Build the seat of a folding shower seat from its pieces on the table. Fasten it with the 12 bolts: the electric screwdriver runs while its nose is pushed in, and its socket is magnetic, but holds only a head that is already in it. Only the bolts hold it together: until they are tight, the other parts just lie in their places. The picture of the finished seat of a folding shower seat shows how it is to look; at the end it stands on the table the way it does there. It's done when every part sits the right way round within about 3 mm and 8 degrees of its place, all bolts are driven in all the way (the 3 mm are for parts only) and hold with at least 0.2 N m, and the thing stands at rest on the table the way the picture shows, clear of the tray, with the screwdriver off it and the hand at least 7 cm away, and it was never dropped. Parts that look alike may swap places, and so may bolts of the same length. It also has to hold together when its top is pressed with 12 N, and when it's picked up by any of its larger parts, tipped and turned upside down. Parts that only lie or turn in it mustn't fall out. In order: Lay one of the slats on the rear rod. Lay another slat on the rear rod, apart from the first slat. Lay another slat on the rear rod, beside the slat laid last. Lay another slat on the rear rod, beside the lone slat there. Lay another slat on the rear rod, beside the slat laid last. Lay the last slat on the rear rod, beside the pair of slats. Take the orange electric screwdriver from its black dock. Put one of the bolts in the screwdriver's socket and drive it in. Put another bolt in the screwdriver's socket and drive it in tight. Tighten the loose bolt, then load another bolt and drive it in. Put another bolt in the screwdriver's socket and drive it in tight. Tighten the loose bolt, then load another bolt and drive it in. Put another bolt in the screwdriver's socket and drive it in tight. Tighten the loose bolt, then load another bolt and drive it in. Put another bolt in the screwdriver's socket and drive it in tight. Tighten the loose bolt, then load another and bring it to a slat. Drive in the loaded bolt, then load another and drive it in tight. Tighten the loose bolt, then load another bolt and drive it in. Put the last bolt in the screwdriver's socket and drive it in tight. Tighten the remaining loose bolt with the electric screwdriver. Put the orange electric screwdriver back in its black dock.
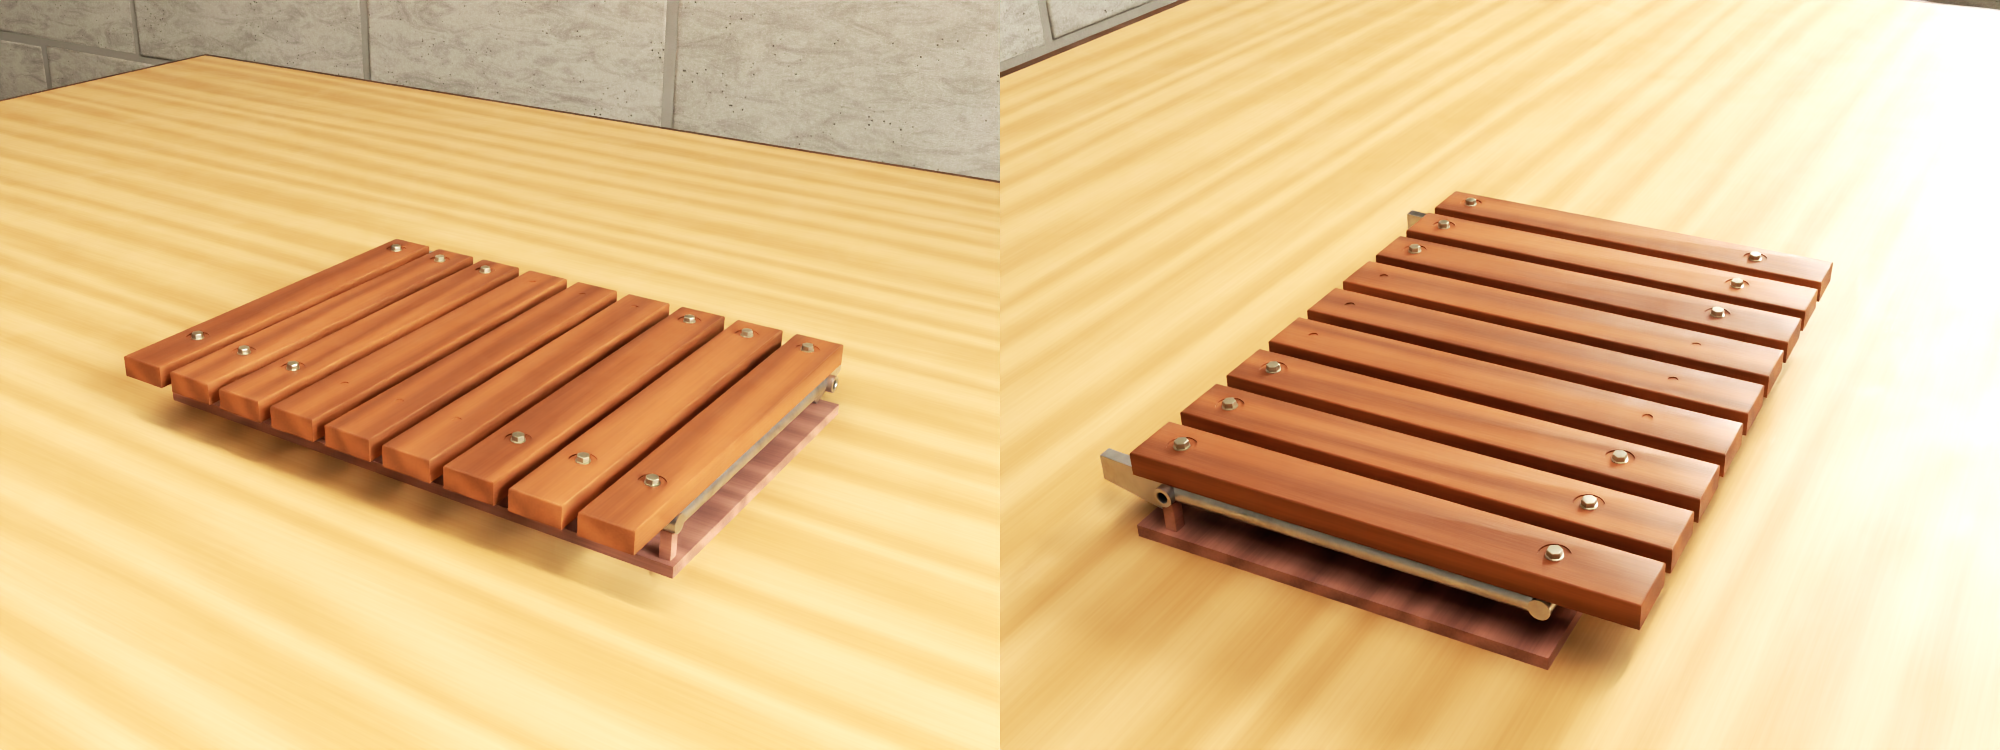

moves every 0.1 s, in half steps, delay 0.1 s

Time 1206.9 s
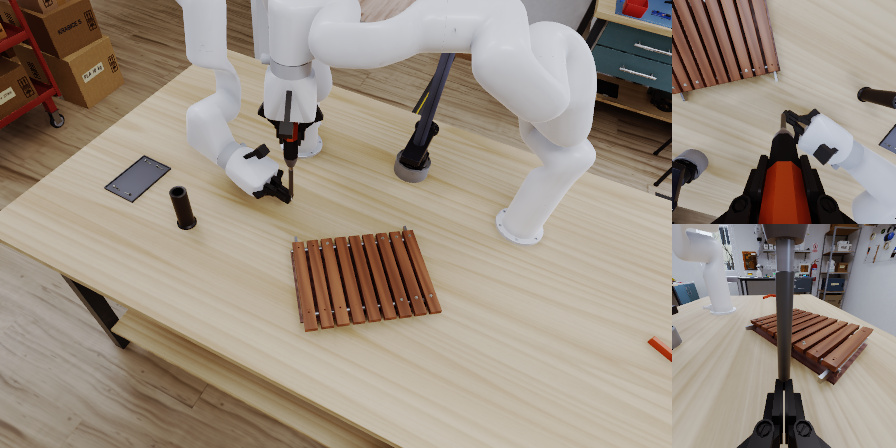C551 R486703436583523450448501415001e461588491 L489653434499600502400499503031e596596424

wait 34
L500502500
L500504500
L500508500
L500512500
L500514500
L500512500
L502510500
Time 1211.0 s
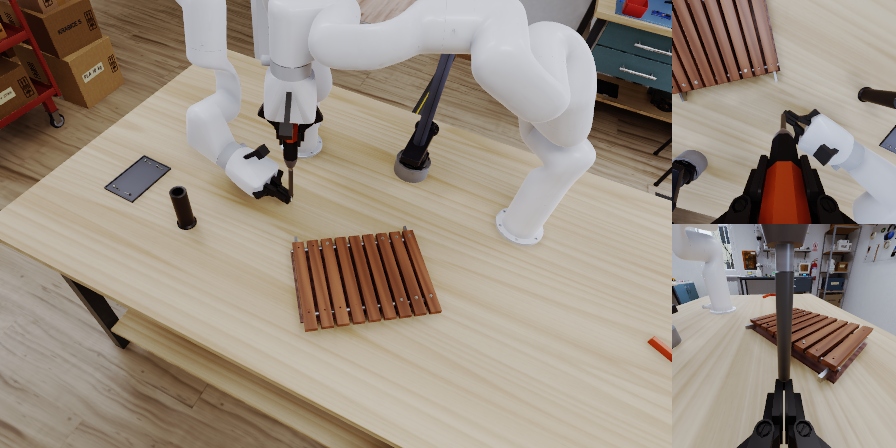C551 R486703436583523450448501415002e461588491 L489654434499600502400499503031e595596423

L500500498
L500496498
L500500500
hold
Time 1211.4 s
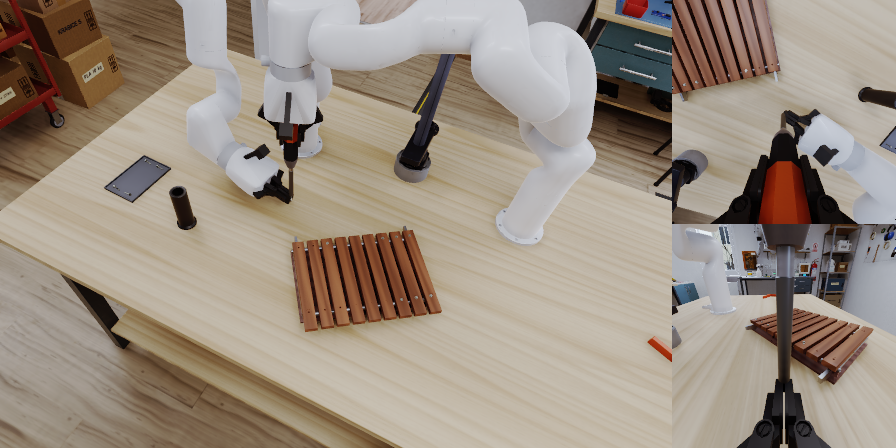C551 R486703436583523450448501415001e461588491 L489654434499600502400499503031e596596423

hold
hold
hold
hold
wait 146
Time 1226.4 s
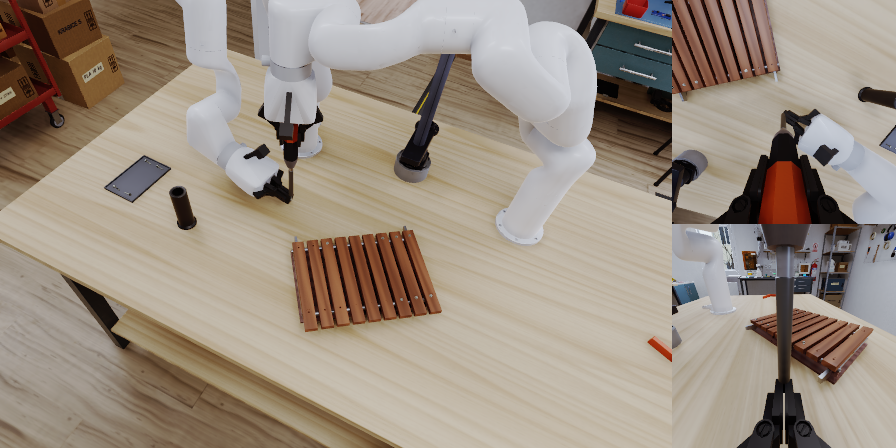C551 R486703436583523450448501415001e461588491 L489654434499600502400499503031e596596423

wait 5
R500500500500500500514
R500500500500500500507
hold
hold
hold
hold
